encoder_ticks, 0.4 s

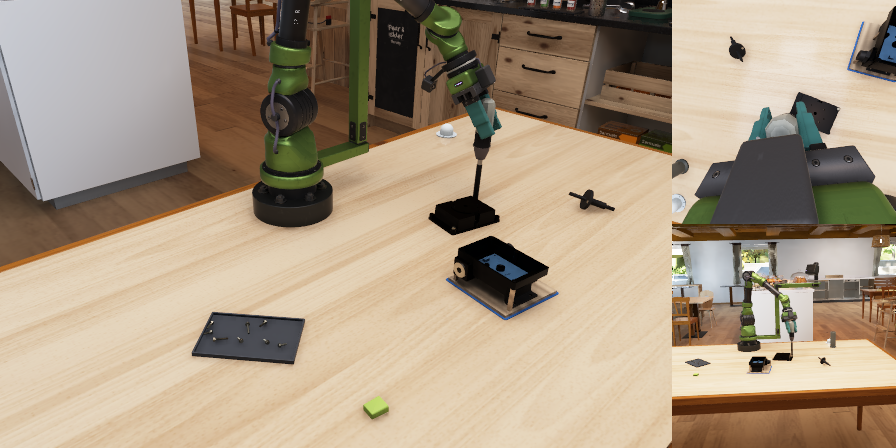R joints -20 2 41 124 -51 42 61, 263 298 180, 50 16 -85, 31 -95 0, 35. Camera 875 -647 553, -66 58 -48, 66 75 0
1825,2072,2512,3464,1470,2524,2739,35

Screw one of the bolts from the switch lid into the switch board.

1824,2079,2511,3472,1459,2514,2756,0
